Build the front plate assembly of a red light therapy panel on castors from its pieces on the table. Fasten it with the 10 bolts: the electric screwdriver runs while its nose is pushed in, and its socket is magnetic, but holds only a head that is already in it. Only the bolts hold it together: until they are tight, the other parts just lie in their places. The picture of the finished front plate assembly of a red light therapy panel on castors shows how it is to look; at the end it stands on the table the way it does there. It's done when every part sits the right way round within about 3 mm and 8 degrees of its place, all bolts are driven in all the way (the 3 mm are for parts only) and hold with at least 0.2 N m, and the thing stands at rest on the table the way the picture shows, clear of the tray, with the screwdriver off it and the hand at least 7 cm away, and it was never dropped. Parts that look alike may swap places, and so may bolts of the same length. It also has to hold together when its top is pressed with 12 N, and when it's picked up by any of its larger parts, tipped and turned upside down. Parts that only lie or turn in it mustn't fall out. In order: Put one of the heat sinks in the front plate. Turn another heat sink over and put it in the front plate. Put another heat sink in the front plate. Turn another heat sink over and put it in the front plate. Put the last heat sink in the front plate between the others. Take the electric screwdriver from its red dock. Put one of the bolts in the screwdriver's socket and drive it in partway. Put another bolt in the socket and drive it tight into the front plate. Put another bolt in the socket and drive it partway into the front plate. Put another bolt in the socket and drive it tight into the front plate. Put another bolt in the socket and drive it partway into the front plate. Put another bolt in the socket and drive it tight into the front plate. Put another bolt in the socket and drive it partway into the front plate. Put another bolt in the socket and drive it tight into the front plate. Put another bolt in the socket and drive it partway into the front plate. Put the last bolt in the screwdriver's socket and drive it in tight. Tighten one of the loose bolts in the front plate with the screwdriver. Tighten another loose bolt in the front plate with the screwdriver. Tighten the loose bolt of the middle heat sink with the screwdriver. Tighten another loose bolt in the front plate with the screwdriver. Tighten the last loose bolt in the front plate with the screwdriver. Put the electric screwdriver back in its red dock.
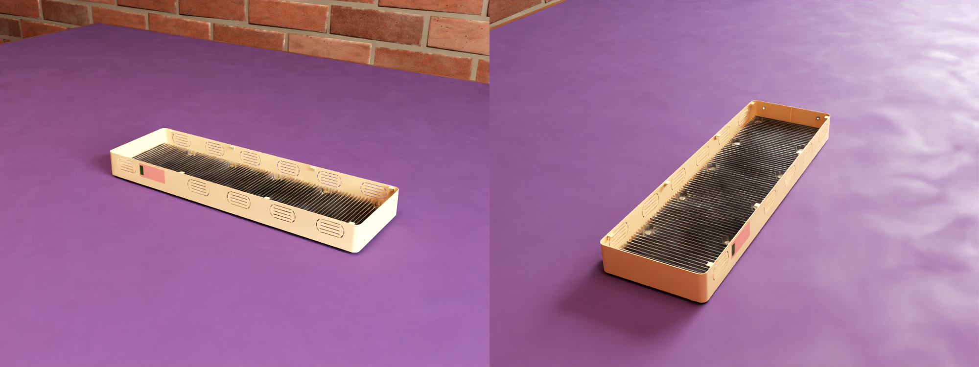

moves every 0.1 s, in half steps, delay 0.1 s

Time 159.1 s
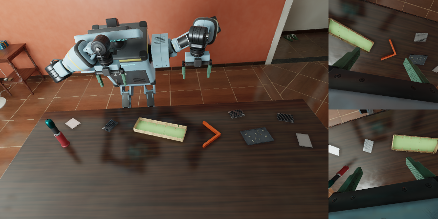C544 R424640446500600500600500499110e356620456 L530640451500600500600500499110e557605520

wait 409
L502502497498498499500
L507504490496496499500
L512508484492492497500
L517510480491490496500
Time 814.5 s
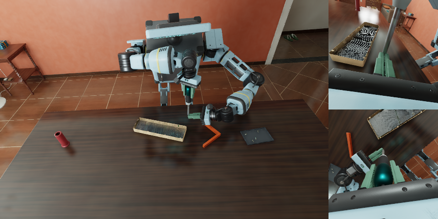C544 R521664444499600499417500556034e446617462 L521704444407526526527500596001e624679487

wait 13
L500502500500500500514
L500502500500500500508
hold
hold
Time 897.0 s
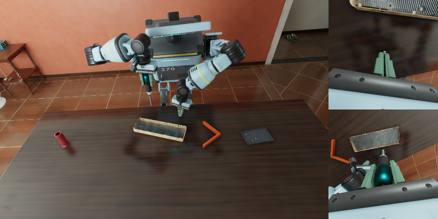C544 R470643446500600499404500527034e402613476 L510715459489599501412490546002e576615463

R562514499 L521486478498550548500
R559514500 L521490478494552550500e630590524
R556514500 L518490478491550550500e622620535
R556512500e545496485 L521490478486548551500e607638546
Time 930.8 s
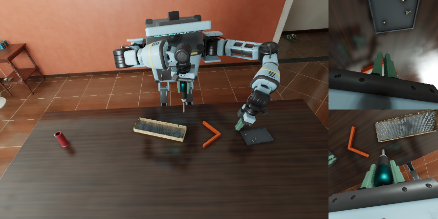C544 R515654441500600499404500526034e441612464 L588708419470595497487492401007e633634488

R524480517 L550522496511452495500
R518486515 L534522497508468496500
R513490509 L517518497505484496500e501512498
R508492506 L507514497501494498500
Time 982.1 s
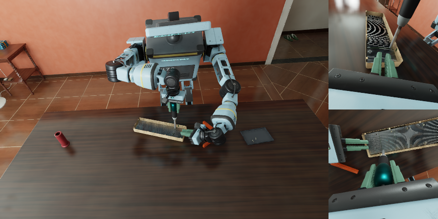C544 R500683435499600498404500526034e427628460 L510712421423540549554500584009e581674463

hold
hold
hold
hold
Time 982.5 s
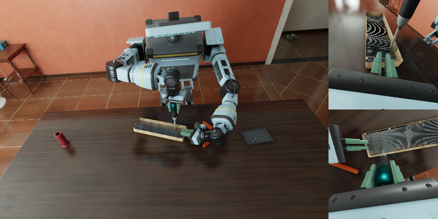C544 R500683435499600499404500526034e427628460 L510712421423540549554500584009e581674463

hold
hold
hold
hold
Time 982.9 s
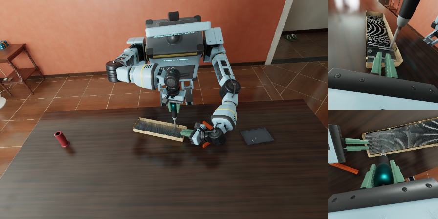C544 R500683435499600499404500526034e427628460 L510712421423540549554500584009e581674463

hold
hold
hold
R500512500
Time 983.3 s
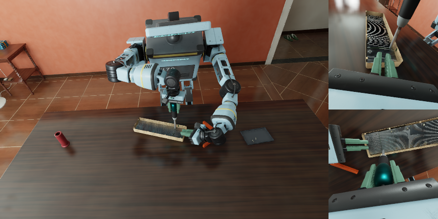C544 R500683435499600499404500526034e427628460 L510712421423540549554500584009e581674463

hold
R501510498
hold
hold
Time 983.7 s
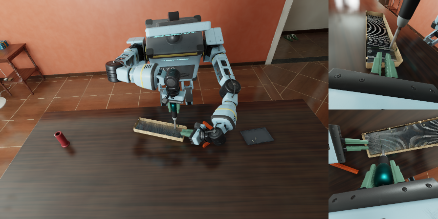C544 R500683435499600499404500526034e427628460 L510712421423540549554500584009e581674463

hold
hold
hold
hold
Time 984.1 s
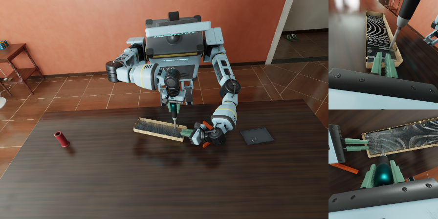C544 R500683435499600499404500526034e427628460 L510712421423540549554500584009e581674463

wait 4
R500506500
R500502500
R501496498
R501492498
R501492498
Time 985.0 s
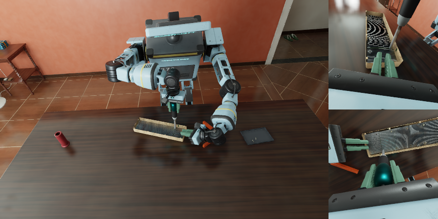C544 R500682435499600499404500526034e427628460 L510712421423540550554500584010e581674463

R500488500
hold
R500492500
hold
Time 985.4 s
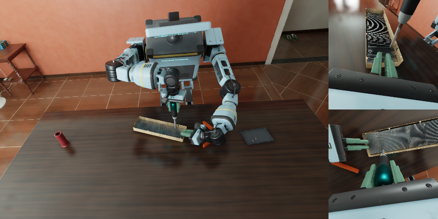C544 R500681435500600499404500526034e427628460 L510712421423540549554500584009e581674463

hold
hold
L500510503
L500512503
L500514503
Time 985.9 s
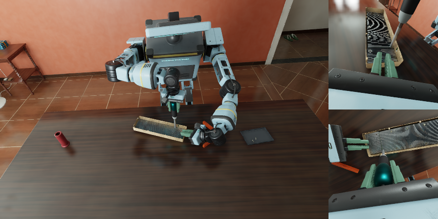C544 R500681435500600499404500526034e427627460 L510712421423540549554500584009e581674463

hold
R500496500
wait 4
L500516503
L500518503
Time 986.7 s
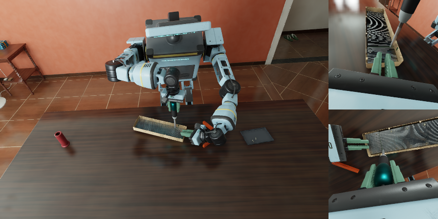C544 R500681435500600499404500526034e427627460 L510712421423540550554500584010e581674463

hold
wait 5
L500522503
hold
hold
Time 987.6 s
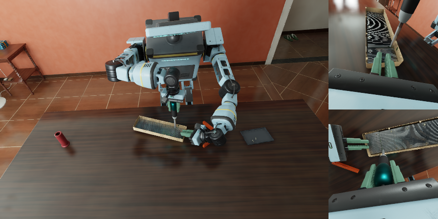C544 R500681435500600498404500526034e427627460 L510712421423539550554500584010e581674463

hold
hold
hold
hold
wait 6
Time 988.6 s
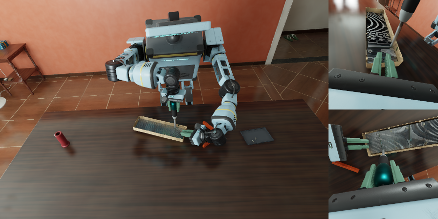C544 R500681435500600499404500526034e427627460 L510712421423539550554500584010e580674463

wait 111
R501498498
R501494498
R501490498
R501490498
R501492498
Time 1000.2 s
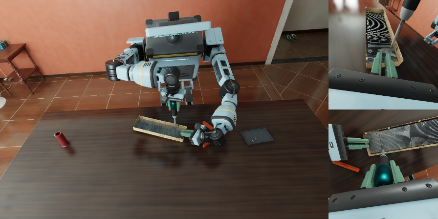C544 R500679435500600499404500526034e427627461 L510712421423539550554500584009e580674463

R498494499
R498496499
hold
hold
hold
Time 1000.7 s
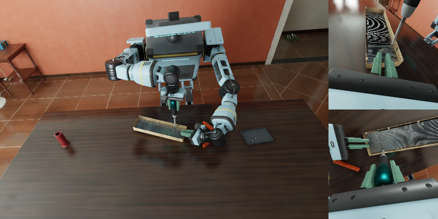C544 R500678435500600499404500526034e427626461 L510712421423539550554500584010e580674463

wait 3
L502520504
hold
L500518503
L500516503
hold
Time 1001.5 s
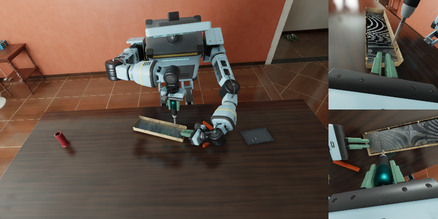C544 R500678435500600499404500526034e427626461 L510712421423539550554500584009e581674463

L503516502
L503516502
L504514501
L504514501
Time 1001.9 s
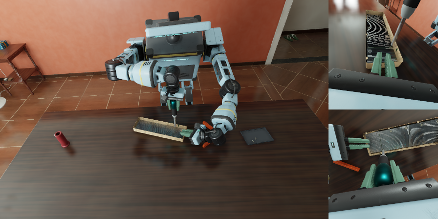C544 R500678435500600499404500526034e427626461 L509712421423539550554500584010e581674463

L504512501
hold
L504510501
hold
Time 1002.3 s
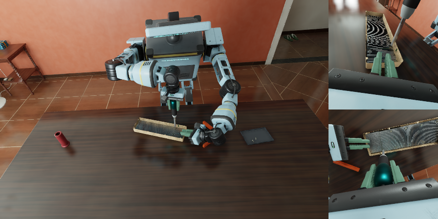C544 R500678435500600499404500526034e427626461 L509712421423539550554500584009e581674463

hold
L506508499
L506506499
L506502499
L504500498
L504496498
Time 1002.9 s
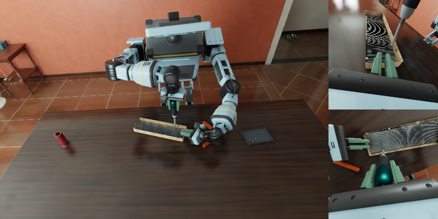C544 R500678435500600499404500526034e427626461 L509712421423540550554500584009e582674463

L503492500
L500490503
L499492502
hold
